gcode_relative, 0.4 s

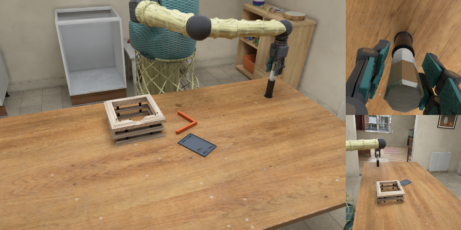R 642 329 164, 0 0 -100, 100 8 0, 46. Base. Camera 1705 -862 816, -74 39 -54, 46 89 1

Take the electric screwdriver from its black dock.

G91 G1 X0.3 Y-0.3 Z-12.9 A-0.1 B0.1 C0.0 S45.8
